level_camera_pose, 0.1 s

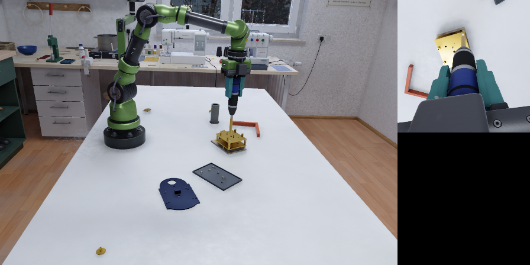R 142 323 1093, 0 100 -1, -90 0 -43, 35. Camera 571, 2 41 91, 100 -4 0
R535581523500600499410500457035

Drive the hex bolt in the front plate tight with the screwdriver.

R535583523500600499410500457000
